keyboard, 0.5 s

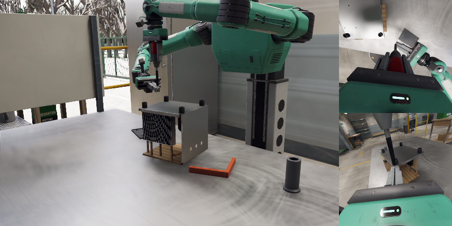R -62 213 1322, 44 19 -88, -89 0 -45, 2. L -59 80 1313, 1 100 0, -68 1 73, 34. Camera 438, -1 24 97, 100 3 0

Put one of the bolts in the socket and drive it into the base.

R> x2 L> d1 r1 w2 q21 x10
